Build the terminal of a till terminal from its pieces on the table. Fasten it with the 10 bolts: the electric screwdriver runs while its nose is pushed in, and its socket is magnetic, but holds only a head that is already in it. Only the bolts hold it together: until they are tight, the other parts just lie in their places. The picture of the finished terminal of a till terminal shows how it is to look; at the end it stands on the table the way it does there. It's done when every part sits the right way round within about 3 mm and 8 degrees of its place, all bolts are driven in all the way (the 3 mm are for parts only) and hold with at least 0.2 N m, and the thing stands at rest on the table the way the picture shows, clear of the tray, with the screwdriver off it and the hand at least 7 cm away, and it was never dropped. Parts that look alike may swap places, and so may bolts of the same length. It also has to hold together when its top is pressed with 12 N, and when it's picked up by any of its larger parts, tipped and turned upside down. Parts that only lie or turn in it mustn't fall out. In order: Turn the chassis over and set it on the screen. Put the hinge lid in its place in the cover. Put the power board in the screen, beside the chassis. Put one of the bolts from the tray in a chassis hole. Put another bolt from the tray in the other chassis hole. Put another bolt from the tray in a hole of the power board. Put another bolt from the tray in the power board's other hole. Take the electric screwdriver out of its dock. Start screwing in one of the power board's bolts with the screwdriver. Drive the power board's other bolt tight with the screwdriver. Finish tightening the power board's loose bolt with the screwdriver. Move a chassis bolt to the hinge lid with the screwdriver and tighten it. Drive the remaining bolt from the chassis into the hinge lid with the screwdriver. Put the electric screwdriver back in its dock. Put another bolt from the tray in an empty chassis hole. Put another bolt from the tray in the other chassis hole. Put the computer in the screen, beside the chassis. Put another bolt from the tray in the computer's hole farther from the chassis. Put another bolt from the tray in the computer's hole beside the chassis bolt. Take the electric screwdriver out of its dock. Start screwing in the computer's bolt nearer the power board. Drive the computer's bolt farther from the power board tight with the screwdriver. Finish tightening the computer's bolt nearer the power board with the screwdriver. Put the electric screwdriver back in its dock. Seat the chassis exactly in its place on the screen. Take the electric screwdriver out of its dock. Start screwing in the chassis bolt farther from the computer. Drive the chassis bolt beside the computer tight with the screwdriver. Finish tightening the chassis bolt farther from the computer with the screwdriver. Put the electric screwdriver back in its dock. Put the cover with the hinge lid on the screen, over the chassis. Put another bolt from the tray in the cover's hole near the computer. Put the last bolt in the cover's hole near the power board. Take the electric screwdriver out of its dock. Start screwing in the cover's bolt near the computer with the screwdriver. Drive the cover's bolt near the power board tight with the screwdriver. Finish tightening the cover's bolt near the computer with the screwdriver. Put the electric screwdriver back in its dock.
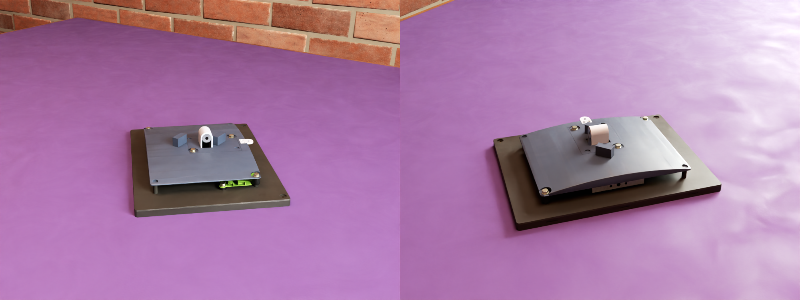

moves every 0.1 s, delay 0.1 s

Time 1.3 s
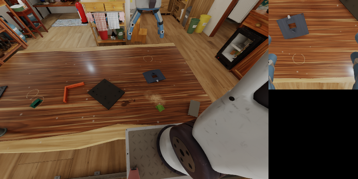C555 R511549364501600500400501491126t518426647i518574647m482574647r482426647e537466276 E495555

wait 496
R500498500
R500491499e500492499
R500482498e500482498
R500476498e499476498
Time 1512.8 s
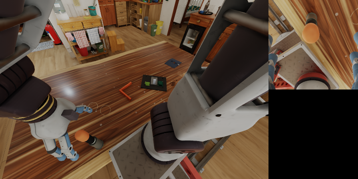C550 R450581275501600501498499600126t518427647i518573647m482573647r482426647e528466275 E466550

hold
hold
hold
R499498500
R498492499e499493498
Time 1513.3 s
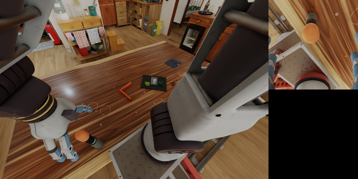C550 R450581275501600501498499600126t518425646i518573647m482574647r482426647e528466275 E466550

R499485498e499485496
R500479498e499479494
R500480500e499479493
R499484501e499483495
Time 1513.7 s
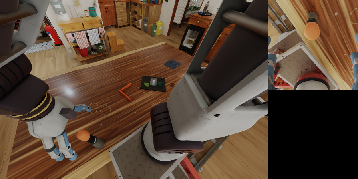C550 R448580277501600501498499600126t518426646i518573647m482574647r482426647e527465274 E466550

R499493502
hold
hold
hold
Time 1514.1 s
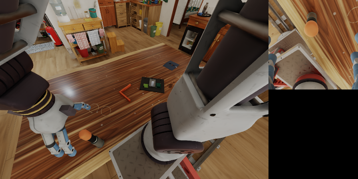C550 R447580278501600501498499600126t518426646i518573647m482574647r482426647e526466275 E466550

hold
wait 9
B499493500
B499480500
B499463500
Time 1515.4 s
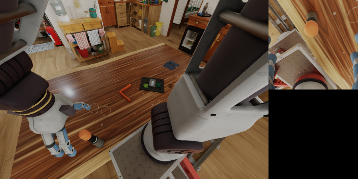C550 R447580278501600501498499600126t518425646i518573647m482574647r482426647e528466276 E466550

B498451499
B497445499
B497446499
B498455500
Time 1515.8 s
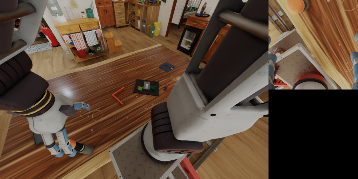C550 R447580278501600501498499600126t518425646i518573647m482574647r482426647e529466276 E466550

B499469500
B499486500
hold
hold
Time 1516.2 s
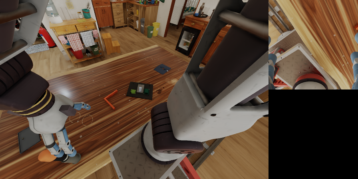C550 R447580278501600501498499600126t518426646i518573647m482574647r482426647e526466275 E466550

hold
hold
hold
hold
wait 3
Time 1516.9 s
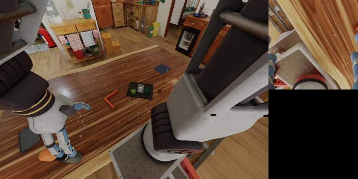C550 R447580278501600501498499600126t518425646i518573647m482574647r482426647e526466275 E466550

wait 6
Rt500501500
R502501504t500505500i500496500m500496500r500504500
R506503509t500508500i500493500m500493500r500507500
R512506519t500510500i500490500m500490500r500510500
R519508529t500510500i500490500m500490500r500510500
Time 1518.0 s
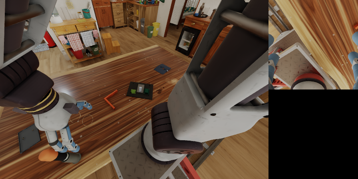C550 R449581281501600501498499600120t518432647i518568647m482568647r482432647e527466275 E466550

R525511537t500508500i500490500m500490500r500510500
R529513540t500506500i500490500m500490500r500511500
R530514544t500505500i500489500m500490500r500511500
R530514547t500506500i500489500m500490500r500511500
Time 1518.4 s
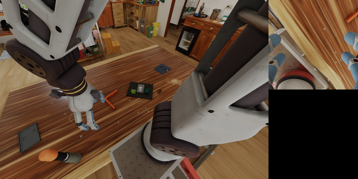C550 R461587298500600500498500600094t518443647i518553647m482554647r482447647e531466273 E466550

R529514548t500507500i500489498m500490499r500511498
R528514547t500508500i500489493m500490495r500511493
R528513545t500508500i500489489m500490491r500511489
R528512544t500508497i500490486m500490487r500510486
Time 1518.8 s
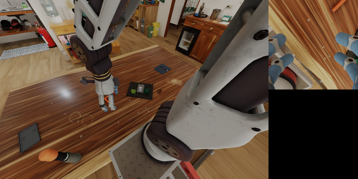C550 R473592318500600500498500600070t518453647i518538641m482540643r482462641e528466274 E466550

R529512544t500508493i500490490m500490488r500510490
R529513544t500508490i500490494m500490492r500510494
R530514545t500509488i500490498m500490496r500510498
R531516545t500510491i500490500m500490499r500510500
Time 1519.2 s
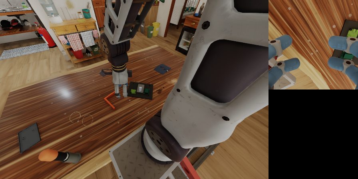C550 R486598336500600500498500600046t518464636i518526631m482528631r482474631e522466282 E466550

R531516545500501499500t500509494i500489500m500489500r500511500
R529515544t500507498i500495500m500495500r500505500
R528515545t500506499i500495500m500495500r500505500
R528515546501500500500t500505500i500498500m500496500
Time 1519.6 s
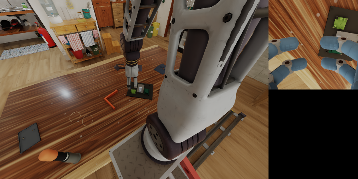C550 R498604354500600499499501600027t518474631i518517631m482519631r482482631e519469298 E466550

R528515547t500507500
R528516546t500506500
R528516546t500506500
R528515546t500501499i500498499m500498499r500501499
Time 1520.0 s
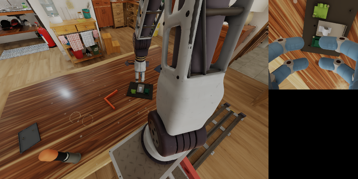C550 R510610373500600499499501600018t518482631i518516631m482516631r482485631e520474315 E466550

R529514546t500502498i500495497m500495497r500505497
R529516546t500504497i500491495m500491495r500509495
R530516546t500505498i500492496m500492496
R530515545t500501502i500504503m500504503r500496503
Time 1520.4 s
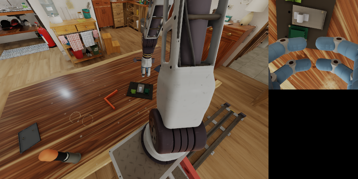C550 R522617392500600499499501600007t518486628i518508627m482508627r482492627e525482332 E466550

R531515545i500507504m500507504r500493504
R530516545
R530515546
R531512546501501500500
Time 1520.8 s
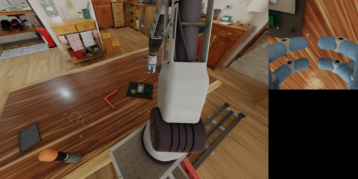C550 R535623411500600499499501600014t518485631i518515630m482515630r482485631e531493346 E466550

R531512546
R531512545
R530513545
R529513545
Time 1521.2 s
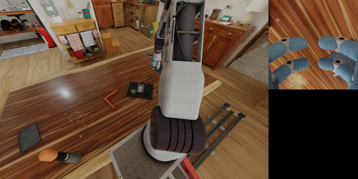C550 R546627428500600499500501600015t518485631i518515630m482515630r482485631e537503355 E466550

R529514544
R529514543
R530517543
R529522543
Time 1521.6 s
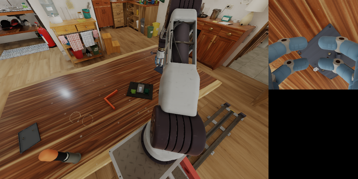C550 R560634448500600499500501600015t518485631i518515630m482515630r482485631e545525368 E466550

R525526537
R517528527
R510524516
R504518506
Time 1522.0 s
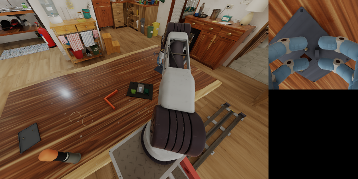C550 R568645460500600499500501600015t518485631i518515630m482515630r482485631e550547375 E466550

R501509501
hold
hold
hold
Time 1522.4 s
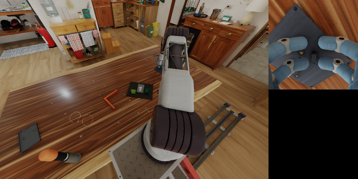C550 R569647460500600500500500600015t518485631i518515630m482515630r482485631e550548376 E466550

hold
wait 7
R500502500
R500505500
R500509500
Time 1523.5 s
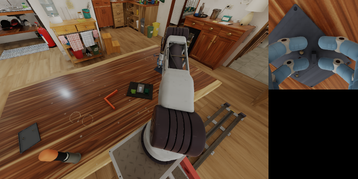C550 R568648460500600500500500600015t518485631i518515630m482515630r482485631e550548376 E466550

R500510501
R500509501
R499507501
hold
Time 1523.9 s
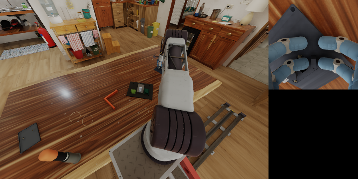C550 R568652461500600500500500600015t518485631i518515630m482515630r482485631e550551377 E466550

hold
hold
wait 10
Rt500505500i500497500m500497500r500503500
Rt500506500i500495500m500495500r500505500
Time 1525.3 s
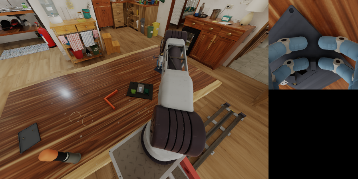C550 R568652461500600500500500600015t518485631i518515630m482515630r482485631e550551377 E466550

Rt500506500r500505500
Rt500504500i500495500m500495500r500505500
Rt500504500i500495500m500495500r500500499
Ri500495500m500500499r500499500
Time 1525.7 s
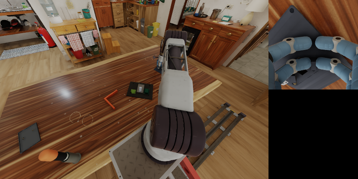C550 R568652461500600500500500600002t518492631i518510631m482510631r482489631e550551377 E466550

Rt500504499i500495500m500501499
R500501500t500501498i500497498m500496498r500506498
Rt500503496i500493495m500490496r500511495
Rt500507494i500489491m500486492r500515491
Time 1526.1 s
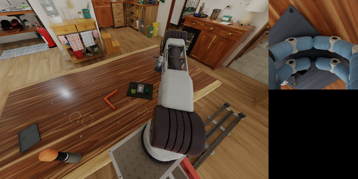C550 R568652461500600500500500600000t518494631i518507631m482510630r482488631e550552377 E466550

Rt500508494i500488492m500486491r500515491
Rt500507495i500489493
hold
hold
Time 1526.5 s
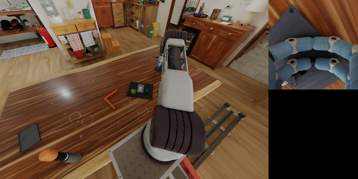C550 R568652461500600500500500600000t518495629i518505629m482509630r482490630e550552377 E466550

hold
R500498500
R500496500
R501495500
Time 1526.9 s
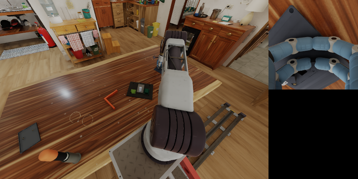C550 R568652461500600500500500600000t518495629i518505629m482509630r482490630e550551377 E466550

R501495500
R500496500
hold
hold
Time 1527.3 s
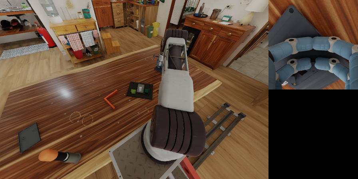C550 R568650461500600500500500600000t518495629i518505629m482509630r482490630e550550376 E466550

hold
hold
hold
hold
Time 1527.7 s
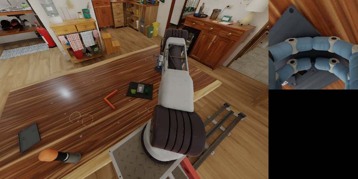C550 R568650461500600500500500600000t518495629i518505629m482509630r482490630e550550376 E466550

hold
hold
hold
hold
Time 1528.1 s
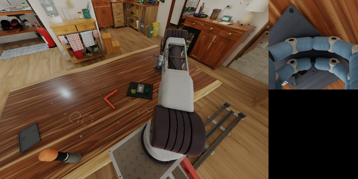C550 R568650461500600500500500600000t518495629i518505629m482509630r482490630e550550376 E466550

hold
hold
hold
hold
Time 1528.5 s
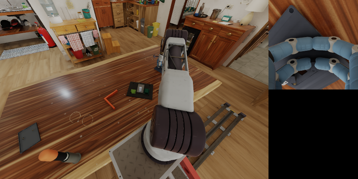C550 R568650461500600500500500600000t518495629i518505629m482509630r482490630e550550376 E466550

hold
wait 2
R500498500
R500494499
R500489499
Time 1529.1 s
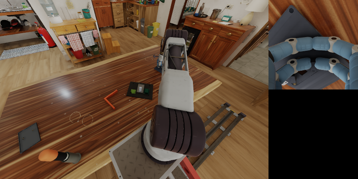C550 R568650461500600500500500600000t518495629i518505629m482509630r482490630e550549376 E466550

R500485500
R500485500
R500488500
R500492500
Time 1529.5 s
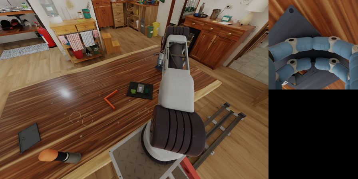C550 R568645461500600500500500600000t518495629i518505629m482509630r482490630e550546375 E466550

hold
hold
hold
hold
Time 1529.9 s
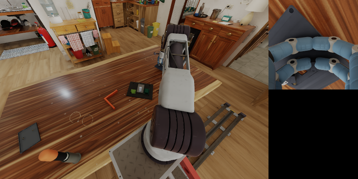C550 R568643461500600500500500600000t518495629i518505629m482509630r482490630e550545375 E466550

B500501500
B500508500
B501523500
R499499500 B502539500
B503550500
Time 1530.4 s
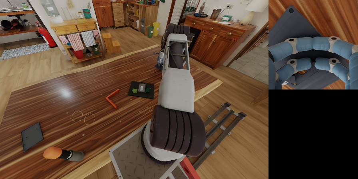C550 R568643461500600500500500600000t518495629i518505629m482509630r482490630e549545375 E466550

B503552500
B502547500
B501536500
B501519499
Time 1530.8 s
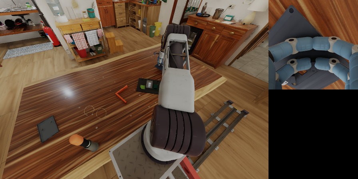C550 R568643461500600500500500600000t518495629i518505629m482509630r482490630e551545376 E466550

hold
hold
hold
hold
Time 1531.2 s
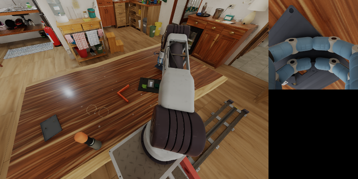C550 R568643461500600500500500600000t518495629i518505629m482509630r482490630e549545375 E466550

hold
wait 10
R500496500
R499490501500501500500
R496482496500505500500
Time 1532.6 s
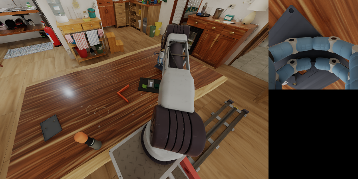C550 R568642461500600500500500600000t518495629i518505629m482509630r482490630e549545375 E466550

R491475489500508500500
R485474479500513500500
R481481470499517500500
R479490463499521500500
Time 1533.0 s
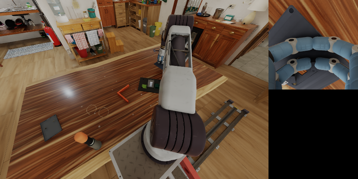C550 R565633456500600500511500599000t518495629i518505629m482509630r482490630e547533372 E466550

R478495462499523501500
R478498462499524501500
R479500461499523500500
R479500461499523500500
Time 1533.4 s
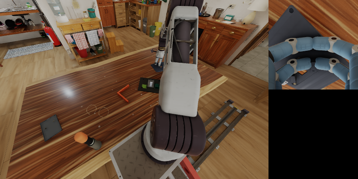C550 R555631439499600500546501589000t518495629i518505629m482509630r482490630e542513362 E466550

R479500462499523500500
R479500463499522500500
R478502463499519500500
R478504462499514500500
